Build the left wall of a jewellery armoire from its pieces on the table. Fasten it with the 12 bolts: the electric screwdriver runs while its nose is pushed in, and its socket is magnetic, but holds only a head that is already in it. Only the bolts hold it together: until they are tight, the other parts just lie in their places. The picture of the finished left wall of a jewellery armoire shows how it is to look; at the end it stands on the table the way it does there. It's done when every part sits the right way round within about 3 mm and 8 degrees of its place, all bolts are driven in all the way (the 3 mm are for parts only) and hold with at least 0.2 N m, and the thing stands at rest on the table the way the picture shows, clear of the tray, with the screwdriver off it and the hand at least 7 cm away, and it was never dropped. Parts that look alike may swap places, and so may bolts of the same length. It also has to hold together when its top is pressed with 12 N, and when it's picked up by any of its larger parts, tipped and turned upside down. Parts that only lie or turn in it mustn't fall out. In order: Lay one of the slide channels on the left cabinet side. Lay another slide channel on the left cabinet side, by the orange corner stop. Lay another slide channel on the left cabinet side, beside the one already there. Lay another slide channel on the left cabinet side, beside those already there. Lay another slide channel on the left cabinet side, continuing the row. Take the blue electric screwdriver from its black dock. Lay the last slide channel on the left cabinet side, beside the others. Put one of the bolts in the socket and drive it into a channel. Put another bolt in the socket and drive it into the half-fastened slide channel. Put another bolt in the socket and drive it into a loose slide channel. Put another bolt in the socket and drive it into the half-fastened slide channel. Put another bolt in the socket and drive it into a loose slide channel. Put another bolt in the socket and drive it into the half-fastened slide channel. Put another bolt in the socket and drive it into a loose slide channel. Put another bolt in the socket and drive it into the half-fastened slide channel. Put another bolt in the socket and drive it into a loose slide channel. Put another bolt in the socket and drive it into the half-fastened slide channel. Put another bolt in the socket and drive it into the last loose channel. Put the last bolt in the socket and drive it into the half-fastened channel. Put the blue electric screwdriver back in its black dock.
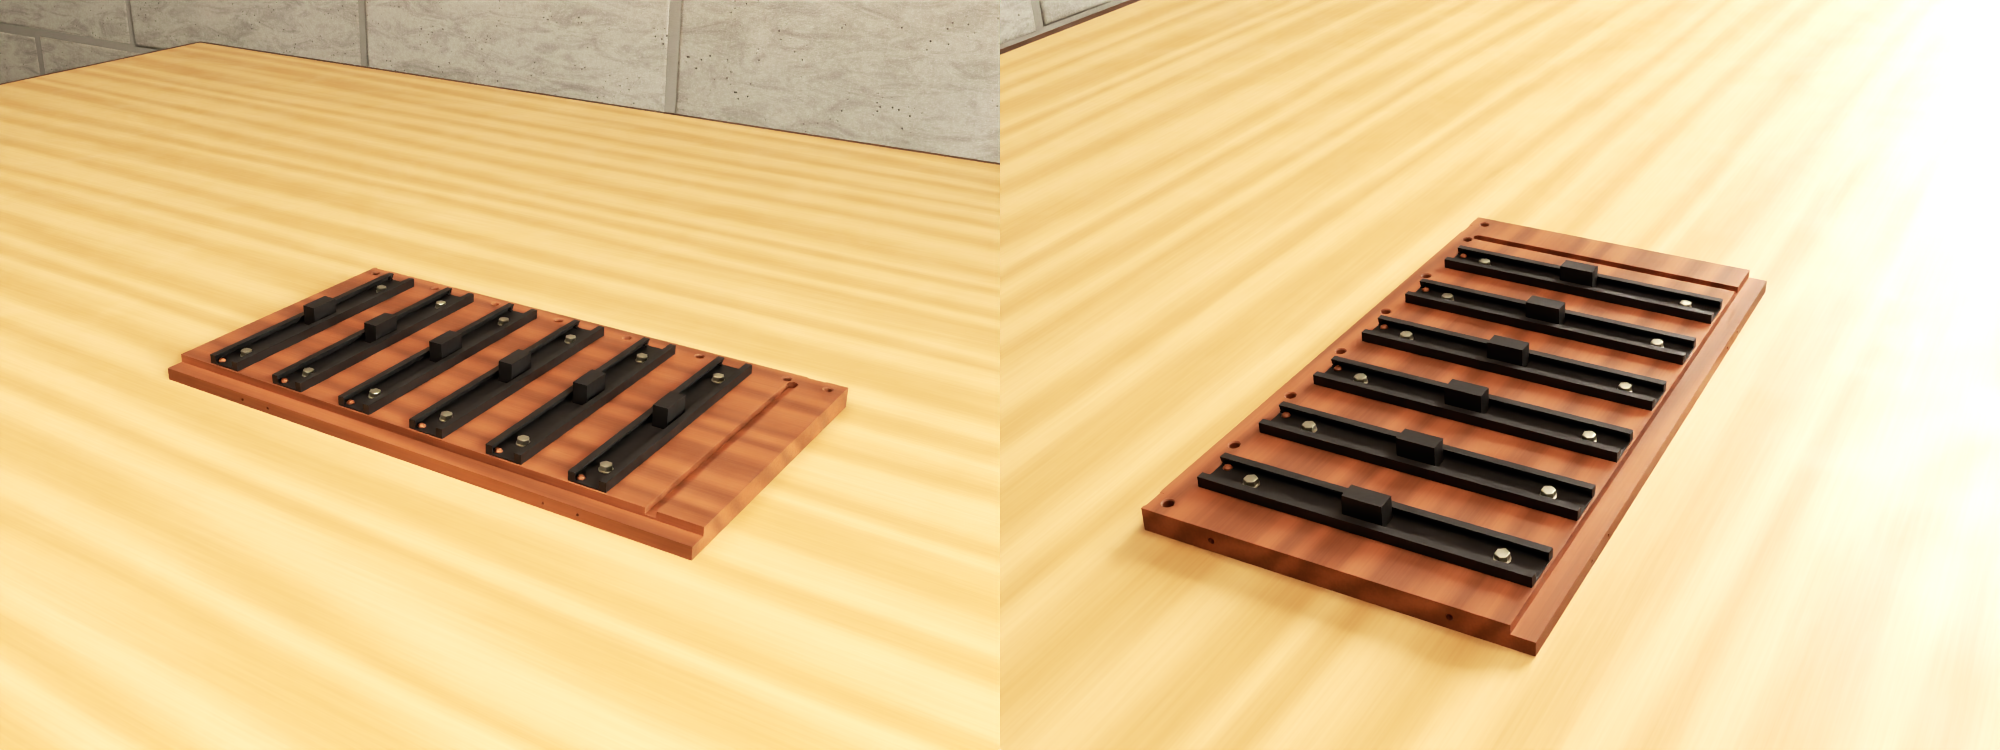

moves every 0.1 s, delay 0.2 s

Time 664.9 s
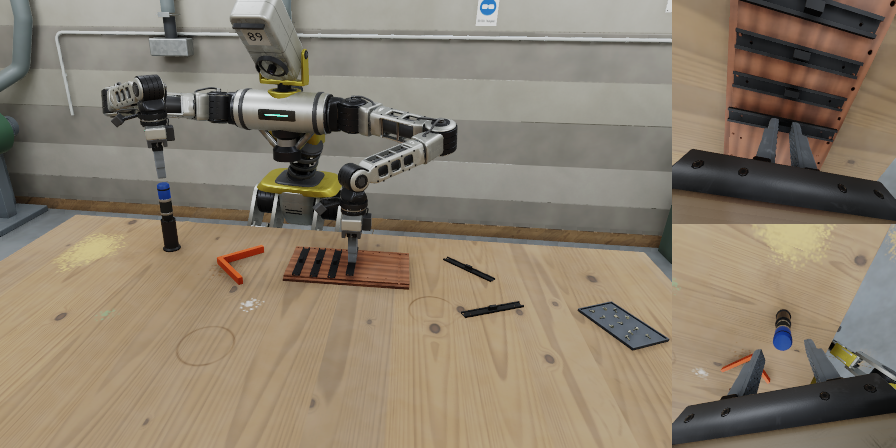C524 R386604558500600500463500593056e342567613 L511652530500600500513500599017e569581570

L500502500
L500502499
hold
hold
L501500501
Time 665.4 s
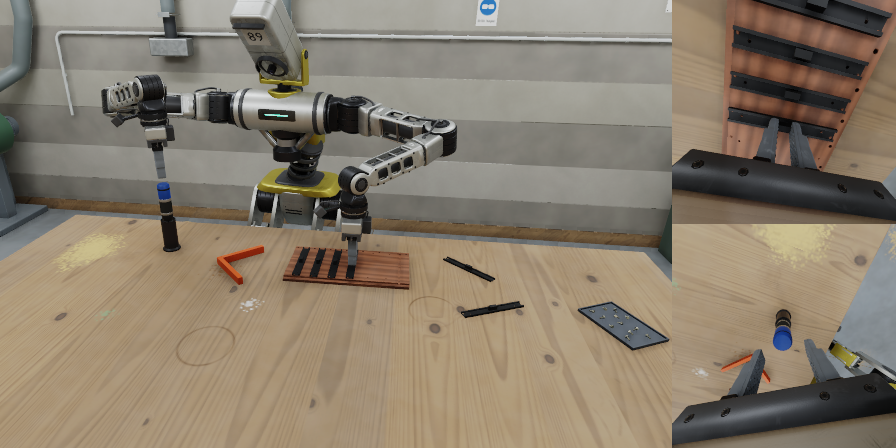C524 R386604558500600500463500593056e342567613 L511653530500600500513500599017e569582570

L500500502
L499501502
L498501501
L498501499
L500501499
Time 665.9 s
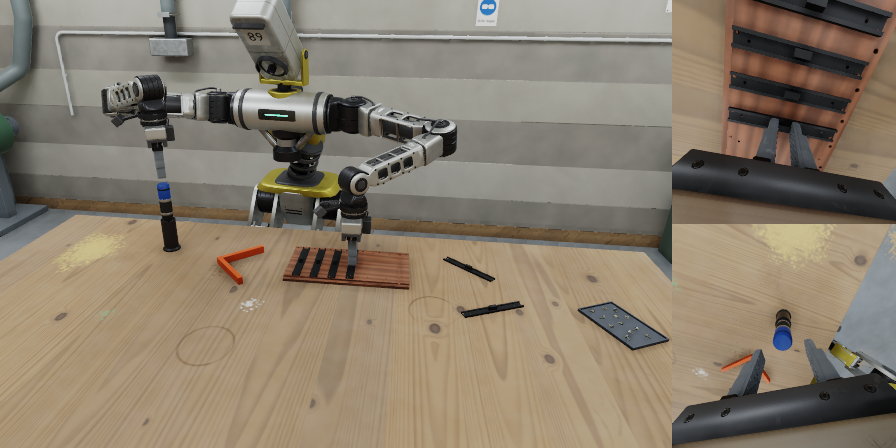C524 R386604558500600500463500593056e342567613 L511653530500600500513500599017e569582570

L502501499
L501502500
L500502501
hold
hold
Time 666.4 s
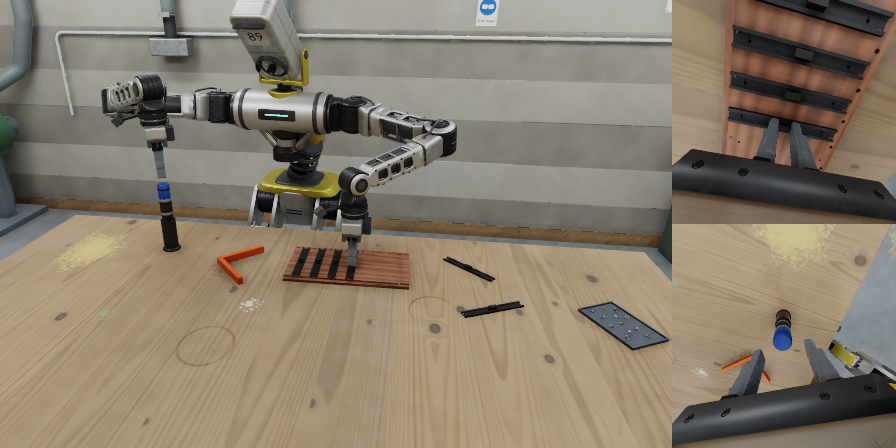C524 R386604558500600500463500593056e342567613 L511654530500600500513500599017e569582570

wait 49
L500502501501501500515
L500502501501501500513
L500502501500500500500
hold
L500500500
L500497500
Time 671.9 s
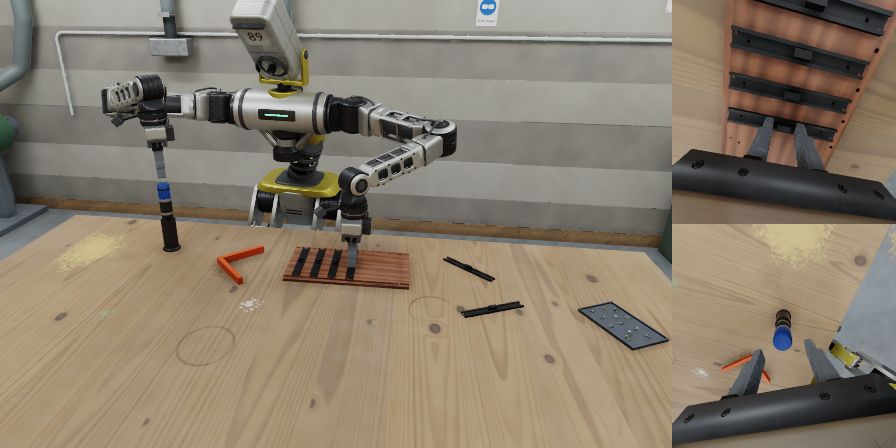C524 R386604558500600500463500593056e342567613 L511654530500600500513500599029e569582570

L502491500500499500506
L507485500500498500500
L516484500500495500500
L528487499500491500500
L539492499500488500500
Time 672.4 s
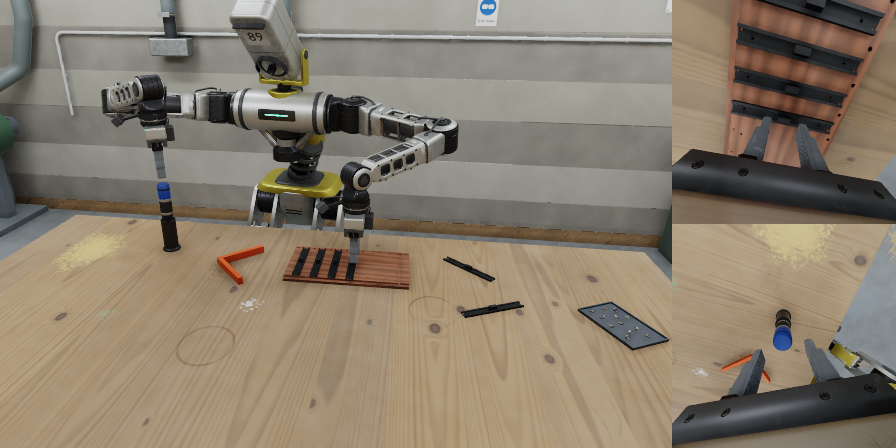C524 R386604558500600500463500593056e342567613 L513649530500600500511500599036e570581571

L547497499500485500500
L551499500500484500500
L553500500500484500500
L553499499500484500500
L552499498500484500500
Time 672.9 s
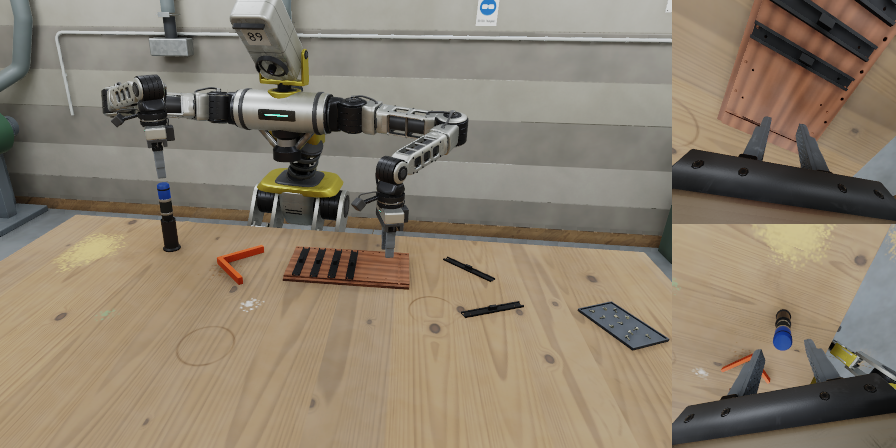C524 R386604558501600500463500593056e342567613 L536646530500600500486500599036e579579584

L551499498500484499500
L552500499500483499500
L552500499500483500500
L551500499500484500500
L548502499500485499500
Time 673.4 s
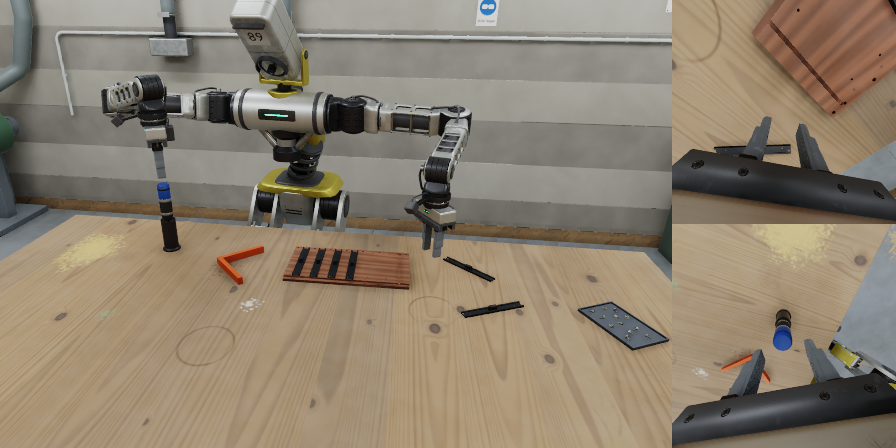C524 R386604558501600500463500593056e342567613 L564646530500600500457500590036e585578597

L540505499500488499500
L529506499500491499500
L517506500500495500500
L507505500500498500500
L502503500
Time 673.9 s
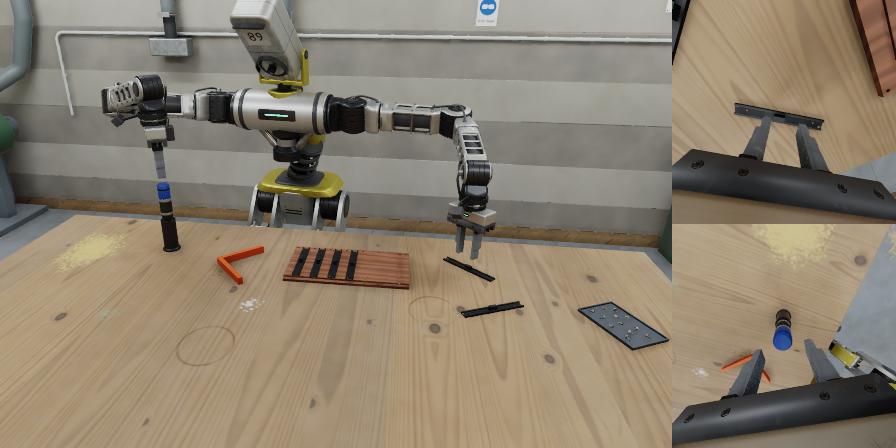C524 R386604558500600500463500593056e342567613 L585648529500600500438500578036e586577600

hold
hold
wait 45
L500503500500499500496
L500509499
L500513499500500500500
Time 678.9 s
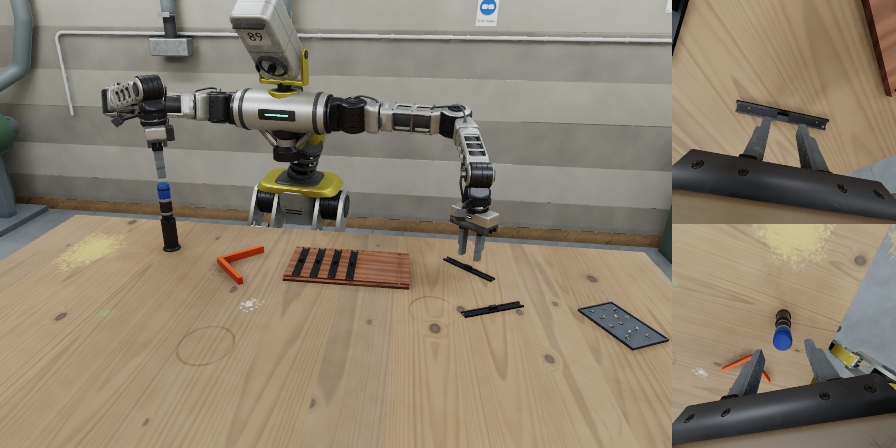C524 R386604558500600500463500593056e342567613 L586649529500600500437500578036e586577600

L500514499
L501513500
L500509500
L500505500
hold
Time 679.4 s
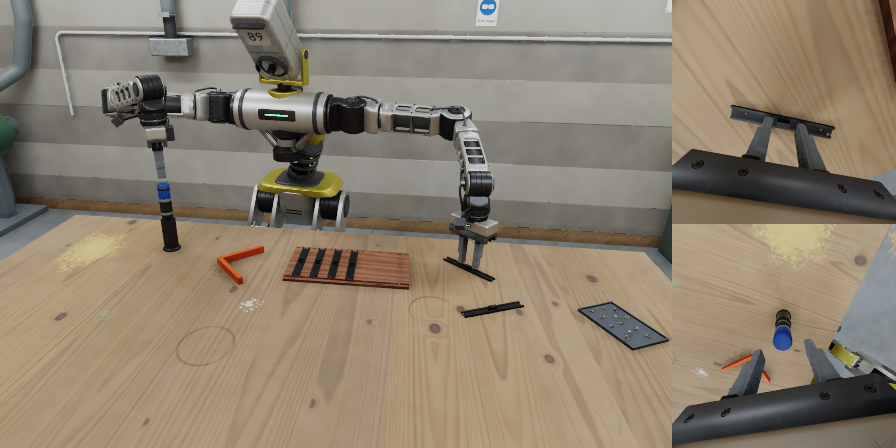C524 R386604558500600500463500593056e342567613 L586655529500600500437500577032e585578598

hold
L500500500500500500468
hold
hold
hold
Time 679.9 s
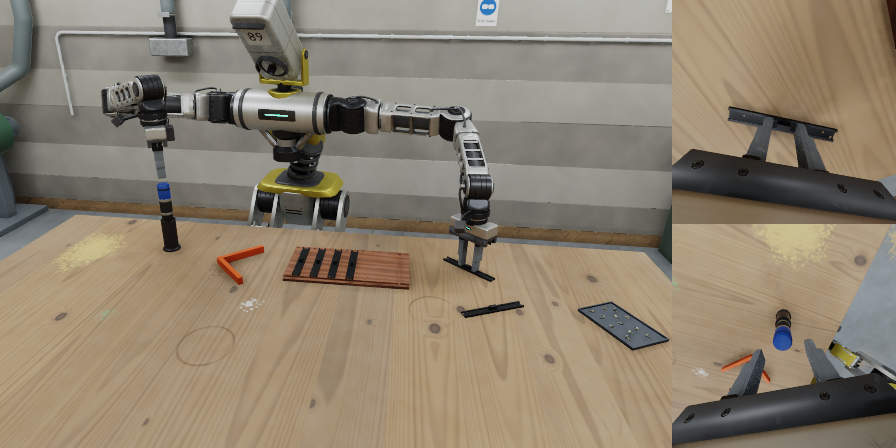C524 R386604558500600500463500593056e342567613 L586656529500600500437500577018e585578597

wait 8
L499499500
L500496500
L500492499
L497487500500496500500
L491484500500491500500
L483485500500482500500
